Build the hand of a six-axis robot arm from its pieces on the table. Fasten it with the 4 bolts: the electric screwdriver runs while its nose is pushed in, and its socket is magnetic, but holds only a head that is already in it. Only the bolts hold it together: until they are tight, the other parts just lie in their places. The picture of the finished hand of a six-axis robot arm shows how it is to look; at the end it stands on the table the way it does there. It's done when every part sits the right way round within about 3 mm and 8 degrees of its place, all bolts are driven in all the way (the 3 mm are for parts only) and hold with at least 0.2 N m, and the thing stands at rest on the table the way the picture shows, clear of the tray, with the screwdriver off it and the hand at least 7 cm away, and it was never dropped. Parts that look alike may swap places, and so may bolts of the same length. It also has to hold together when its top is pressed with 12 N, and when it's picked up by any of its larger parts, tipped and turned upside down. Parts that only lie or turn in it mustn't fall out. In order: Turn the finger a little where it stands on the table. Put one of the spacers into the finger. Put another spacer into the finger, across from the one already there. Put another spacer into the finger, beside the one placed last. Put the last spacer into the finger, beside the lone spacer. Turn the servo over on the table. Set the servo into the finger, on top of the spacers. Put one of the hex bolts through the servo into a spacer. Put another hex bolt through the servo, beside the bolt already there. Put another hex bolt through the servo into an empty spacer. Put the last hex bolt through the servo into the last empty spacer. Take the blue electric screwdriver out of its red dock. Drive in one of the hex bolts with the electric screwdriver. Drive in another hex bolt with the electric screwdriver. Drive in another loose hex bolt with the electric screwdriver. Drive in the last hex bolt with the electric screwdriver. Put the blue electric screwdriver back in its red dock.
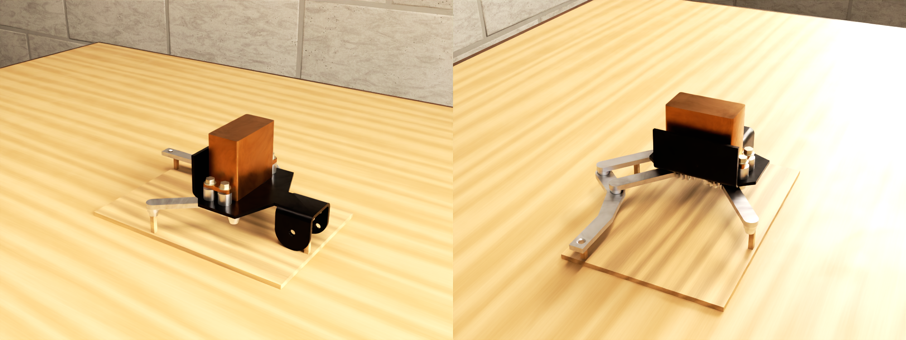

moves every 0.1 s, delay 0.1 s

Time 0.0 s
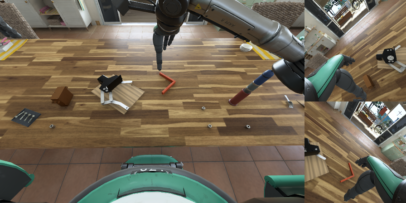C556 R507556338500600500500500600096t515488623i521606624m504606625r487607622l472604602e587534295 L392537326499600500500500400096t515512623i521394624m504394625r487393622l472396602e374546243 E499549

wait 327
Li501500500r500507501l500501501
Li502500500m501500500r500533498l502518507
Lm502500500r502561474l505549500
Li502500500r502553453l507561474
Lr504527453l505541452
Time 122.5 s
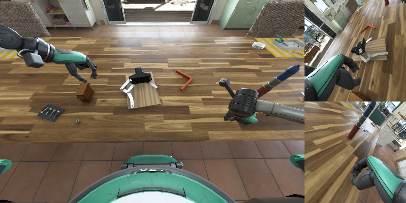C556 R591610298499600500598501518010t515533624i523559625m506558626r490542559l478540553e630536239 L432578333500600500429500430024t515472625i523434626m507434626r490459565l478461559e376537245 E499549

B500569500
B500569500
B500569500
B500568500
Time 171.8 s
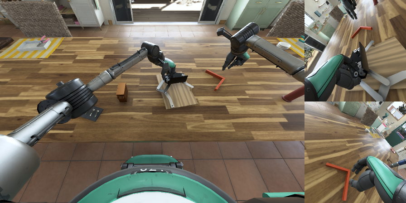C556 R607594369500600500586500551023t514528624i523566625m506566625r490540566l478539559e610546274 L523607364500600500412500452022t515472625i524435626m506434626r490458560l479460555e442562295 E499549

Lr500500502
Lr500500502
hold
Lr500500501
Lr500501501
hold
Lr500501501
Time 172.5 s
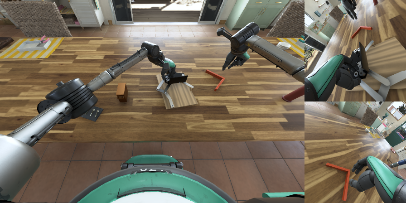C556 R607594369500600500586500551023t514528624i523566625m506566625r490540566l478539559e610546274 L523607364500600500412500452024t515473625i524434626m506434626r490459565l478461559e442562295 E499549

Lr500501501
hold
Ll500500501
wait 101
L500498500
L500490500
L499480499500499500500
L497468499e492487505
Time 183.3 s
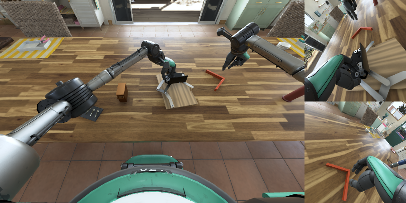C556 R607594369500600500586500551023t514528624i523566625m506566625r490540566l478539559e610546274 L523605364500600500412500452024t515473625i524434626m506434626r490460566l478461560e442561295 E499549

L491462497498497498500
L476466494495493492500
L460477490492489487500
L449485489490486484500
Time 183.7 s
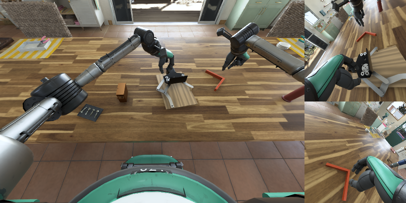C556 R607594370500600500586500551023t514528624i523566625m506566625r490540566l478539559e610546274 L517592363507600497416504445024t515473625i524434626m506434626r490460566l478461560e435558296 E499549

L447488488490485483500
L446492487489484482500e448514469
L446495486489484481500
L445499486489484481500
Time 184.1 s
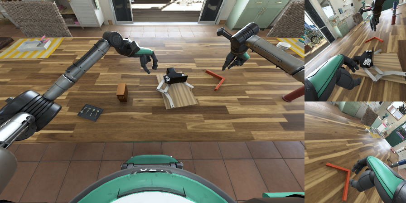C556 R607594369500600500586500551023t514528624i523566625m506566625r490540566l478539559e610546274 L497587357532594488432514428024t515473625i524434626m506434626r490460566l478461560e414564286 E499549

L446502486489485481500
L445506486489485482500
L445508486489485482500t500502500i500499500m500499500
L446511486489484482500
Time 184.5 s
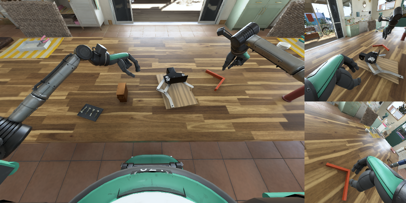C556 R607593369500600500586500551023t514528624i523566625m506566625r490540566l478539559e610546274 L476587352558580485454517413024t515473625i524434626m506434626r490460566l478461560e397568269 E499549

L448513486489485482500i500498500m500498500
L453515486490486484500t500506500i500493500m500493500
L459515488492488486500t500501500i500498500m500498500
L467514490494490488500t501505499i500495499m500495499e491499474
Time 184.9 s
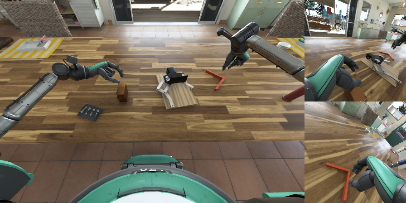C556 R607593369500600500586500551023t514528624i523566625m506566625r490540566l478539559e610546274 L457592347577562489476512404033t514477625i524429626m506429626r490460566l478461560e386569251 E499549

L473513493495492490500t501501499i500499499m500499499
L478512494495494492500t500507500i500494500m500494500
L480512494495494493500t500503500i500498500m500498500
L481513494496494493500t500507500i500493500m500493500
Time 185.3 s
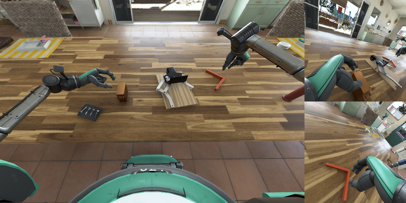C556 R607593369500600500586500551023t514528624i523566625m506566625r490540566l478539559e610546274 L446596344586551494488507401042t515481624i524425625m506425625r490460566l478461560e383569242 E499549

L482513494496494493500t500502500i500498500m500498500
L484515494496495494500t500507500i500493500m500493500
L488517495496495494500t500503500i500498500m500498500
L498522496497496495500t500507500i499493500m500493500
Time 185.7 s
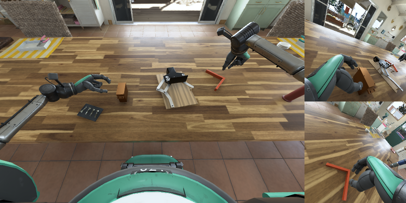C556 R607593369500600500586500551023t514528624i523566625m506566625r490540566l478539559e610546274 L439601342591542498497502400053t515487624i524419625m507419625r490460566l478461560e384571236 E499549

L507525497498497496500t500511500i499489500m500489500
L513523498t500515500i500486500m500485500
L513517500t500516499i500487500m500484500
L508508500t500513499i500488499m500487500
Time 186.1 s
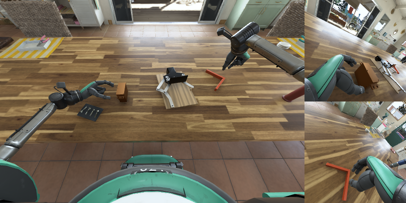C556 R607593369500600500586500551023t514528624i523566625m506566625r490540566l478539559e610546274 L442610341593538501501500400081t515501624i524405626m507405625r490460566l478461560e388577234 E499549

L503502500
hold
Li500499500
Li500499500
hold
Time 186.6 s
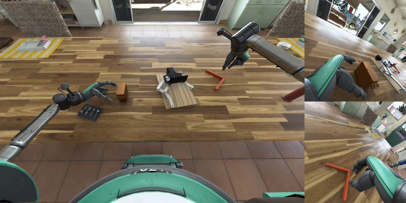C556 R607593369500600500586500551023t514528624i523566625m506566625r490540566l478539559e610546274 L444612341593538501501500400096t515511623i524395625m507395625r490460566l478461560e389578235 E499549

hold
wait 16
L503501500
L509504501
L515507502
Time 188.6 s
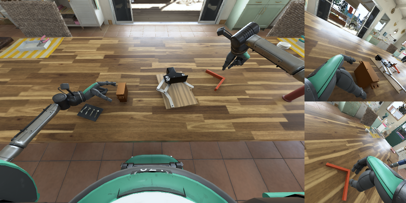C556 R607593369500600500586500551023t514528624i523566625m506566625r490540566l478539559e610546274 L444612341592538501501500400096t515511623i524395625m507395625r490460566l478461560e390578235 E499549

L518509502500499500500e505504503
L519508501
L517507500
L513505500
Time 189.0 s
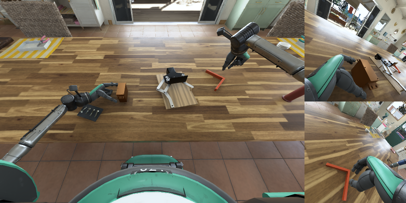C556 R607593369500600500586500551023t514528624i523566625m506566625r490540566l478539559e610546274 L450615342593538501501500400096t515511623i524395625m507395625r490460566l478461560e392580236 E499549

L506502500
hold
hold
Lt500492501i500504501m500504500
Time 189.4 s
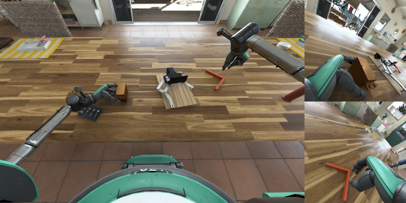C556 R607594369500600500586500551023t514528624i523566625m506566625r490540566l478539559e610546274 L454617342593538501501500400096t515511623i524395625m507395625r490460566l478461560e393581237 E499549

Lt500487501i500510501m500510500
Lt500486501i500512501m500512500
Lt500489500i500511500m500512500
Lt500499500i500499500m500503500
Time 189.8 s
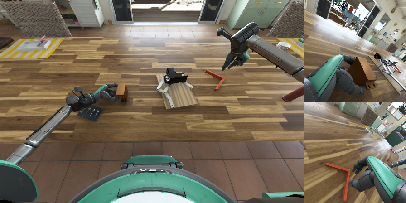C556 R607594369500600500586500551023t514528624i523566625m506566625r490540566l478539559e610546274 L454617342593538501501500400079t515499624i524405626m507405625r490460566l478461560e393581237 E499549

Lt501489501i500503501m500504500r500500499l501500499
Lt501476500i499510501m499510499r500500497l501500497
Lt502465497i499516501m499516499
Li499516501r500500497l501500497
Li499517501m500517499r500500497
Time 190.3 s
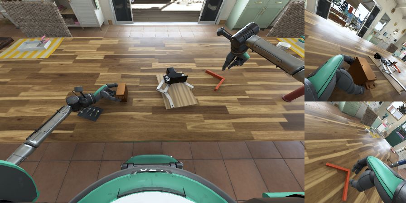C556 R607594369500600500586500551023t514528624i523566625m506566625r490540566l478539559e610546274 L454617342592538501501500400077t515497625i523405626m506405625r490460563l479461557e393581237 E499549

Ll500500498
Lr500500497l500500498
Ll500500498
Lr500499497l500499498
Ll500499498
L501496501500502505500t501467497
L501493501500505511500r500499499l500499499
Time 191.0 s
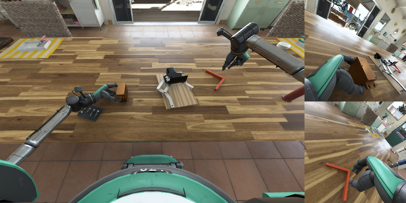C556 R607594369500600500586500551023t514528624i523566625m506566625r490540566l478539559e610546274 L454617342593538501501500400077t515497625i523405626m506405625r490459558l479460553e393581237 E499549

L502489502501508517500l500499499
L501488502502509522500r500499499
L501488502503510524500r500499499l500499499
L501487503504510525500
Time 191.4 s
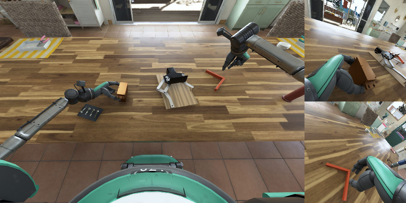C556 R607594369500600500586500551023t514528624i523566625m506566625r490540566l478539559e610546274 L455615342582557494492500400077t514497625i523405626m506405625r490458557l478459551e386573242 E499549

L502488503505510525500r499499499
L502489502505510525500
L502492501506510524500t503467497
L503493500508510524500
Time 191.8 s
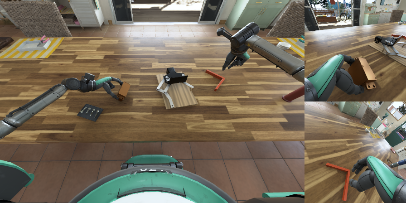C556 R607594369500600500586500551023t514528624i523566625m506566625r490540566l478539559e610546274 L454613343556582488478501402077t513497625i523405626m506405625r490457556l478458551e383565249 E499549

L504494500508510523500t505467497
L505494499509510523500
L504495499509510523500i499513500m500518498
L504498498508510523500t503468496i499507500m500520497
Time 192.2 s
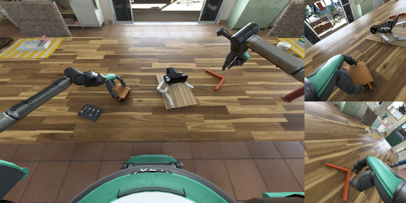C556 R607594369500600500586500551023t514528624i523566625m506566625r490540566l478539559e610546274 L454611343525597493464502407073t514496625i524412627m506404626r489457556l478458551e384563255 E499549

L504501501507509520500t502468491i500515497m500518497
L504503500505507516500t498516502i501500499m500499502r501502508l501502506
L502503499503504510500
L499499499498498495500
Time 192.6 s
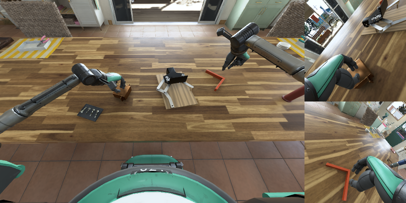C556 R607594369500600500586500551023t514528624i523566625m506566625r490540566l478539559e610546274 L455611343497600502453501412021t517464621i523428625m506428623r490458558l478459552e386564258 E499549

hold
Lr500500502l500500502
hold
Lr500500502l500501503
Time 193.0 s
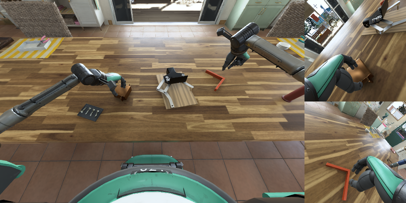C556 R607593370500600500586500551023t514528624i523566625m506566625r490540566l478539559e610546274 L455611343501600500454501411050t515486625i524421625m506421626r490459564l479460557e386564258 E499549

hold
Ll500501501
hold
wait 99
L500495500
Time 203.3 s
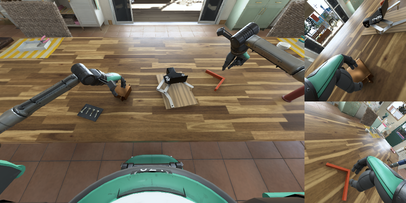C556 R607594369500600500586500551023t514528624i523566625m506566625r490540566l478539559e610546274 L455611343501600500454501411051t515486625i524421625m506421626r490459566l479461560e386564258 E499549

L500487500
L495480502499499496500t500505500i500495500m500494500
L487476506496498489500
L479478510492496483500i500496500
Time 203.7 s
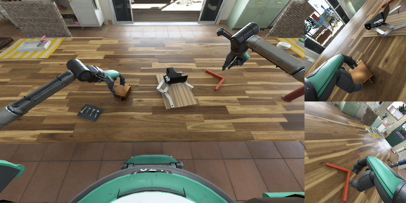C556 R607594369500600500586500551023t514528624i523566625m506566625r490540566l478539559e610546274 L453605344505600499455502411056t515489625i524418625m506418626r490459566l479461560e385563258 E499549

L476482512491495479500t500507500i500493500m500493500
L474488513490495478500t500505500i500495500m500495500
L474491514490495477500t500509500i500491500m500492500
L476495513491495477500t500505500i500496500m500496500
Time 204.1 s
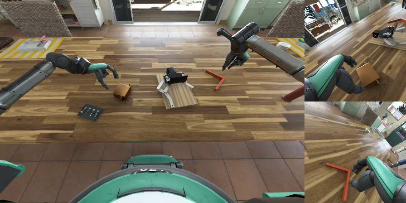C556 R607594369500600500586500551023t514528624i523566625m506566625r490540566l478539559e610546274 L445598349533594488461501408070t515495625i524411626m506410626r490459566l479461560e383559256 E499549

L480501511491495478500t500508500i500492500m500492500
L488511507493496482500i500495500
L499522503495498489500t500509499i500492500m500490500
L506526499498499495500t500507499m500492500
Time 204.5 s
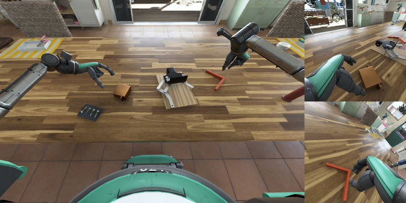C556 R607594369500600500586500551023t514528624i523566625m506566625r490540566l478539559e610546274 L439600352558579480467501405088t515505625i524401626m506402626r490459566l479461560e385563257 E499549

L509523497499500498500i500495499
L506514498
L503506499
hold
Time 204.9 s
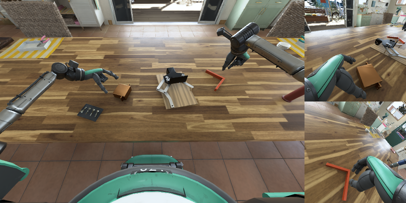C556 R607594369500600500586500551023t514528624i523566625m506566625r490540566l478539559e610546274 L442608352561577479467500405096t515511623i524395625m506395626r490459566l479461560e388567257 E499549

hold
L500500500
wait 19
L504503499
L508509498
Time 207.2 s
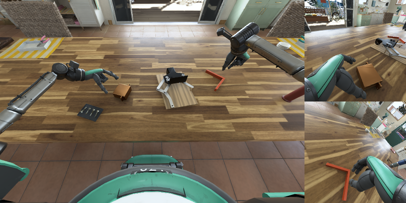C556 R607594369500600500586500551023t514528624i523566625m506566625r490540566l478539559e610546274 L442608352561577479468500405096t515511623i524395625m506395626r490459566l479461560e388567257 E499549

L512515496
L514517496
L513515496
L511513495
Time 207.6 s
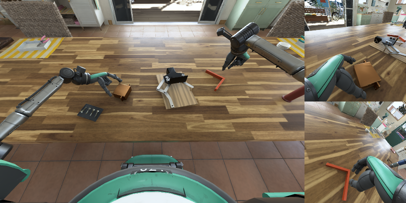C556 R607594369500600500586500551023t514528624i523566625m506566625r490540566l478539559e610546274 L447614350561577479467500405096t515511623i524395625m506395626r490459566l479461560e389570256 E499549

L507508497500499500500
hold
hold
Lt500497501
Lt500489501i500506501m500506500
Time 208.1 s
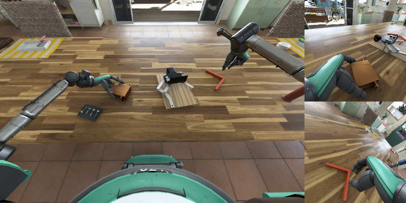C556 R607594369500600500586500551023t514528624i523566625m506566625r490540566l478539559e610546274 L449617349561577480468500405096t515511623i524395625m506395626r490459566l479461560e390571256 E499549

Lt500484501i500511501m500511500
Lt500487500i500513500m500511499
Lt500493500i500511500m500511500
Lt500496500i500500501m500501500
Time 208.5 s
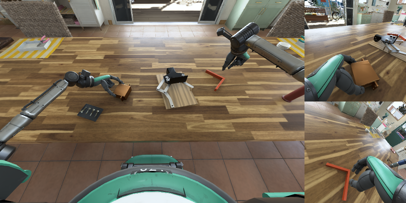C556 R607594369500600500586500551023t514528624i523566625m506566625r490540566l478539559e610546274 L449617349561577480468500405080t515499624i524404625m506404625r490459566l479461560e390571256 E499549

Lt501482500i499505501m500505500r500500498l500499498
Lt501469498i499512501m500511499r500500497l501500497
Lt502464497i499516501m500516499l501500497
L500499500i499517501r500500497l501500497
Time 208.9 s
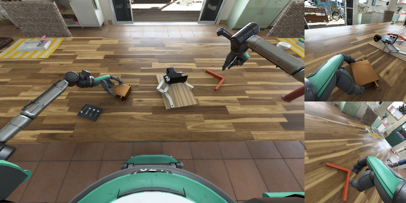C556 R607594370500600500586500551023t514528624i523566625m506566625r490540566l478539559e610546274 L449617349561577480468500405078t515497624i524404626m506404625r490459564l479461558e390571256 E499549

Lt502465496i499518501m500517499r499500497
Ll500500498
Lr500500497l500500498
Ll500500498
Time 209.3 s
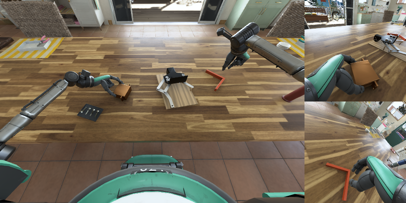C556 R607594369500600500586500551023t514528624i523566625m506566625r490540566l478539559e610546274 L449617349561577479468500405077t515497625i524405626m506404625r490460560l479461555e390571256 E499549

Lr500499497l500499498
hold
Ll500499499
Lr500499499l500499499
hold
Lr500499499l500499499
Lr499499499
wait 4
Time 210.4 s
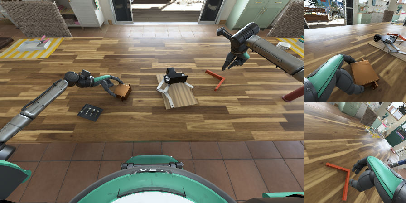C556 R607594369500600500586500551023t514528624i523566625m506566625r490540566l478539559e610546274 L449617349561577479468500405077t515497625i524405626m506404625r489457556l478458551e390571256 E499549

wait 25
L502497500501500503500
L504494499503500509500
L508489498505500515500m499518499
L511485496507500520500
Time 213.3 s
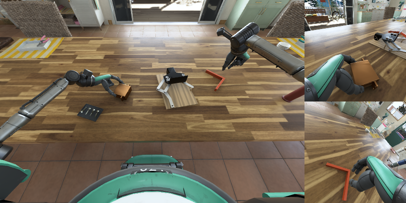C556 R607594369500600500586500551023t514528624i523566625m506566625r490540566l478539559e610546274 L450616349554582481468499405077t514496625i524405626m506404625r489457556l478458551e389570256 E499549

L514484495508500524500
L515483495509501525500t504465496
L516485495509501525500
L516487495508500525500
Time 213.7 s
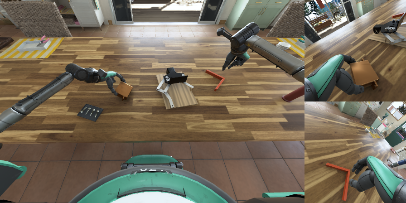C556 R607594369500600500586500551023t514528624i523566625m506566625r490540566l478539559e610546274 L454611348525596491468500405077t515497625i523405626m506405626r489457556l478458551e386565258 E499549

L517488495508500525500
L518489495509500525500e515504520
L519491495509500525500
L519492494508500525500m500517499
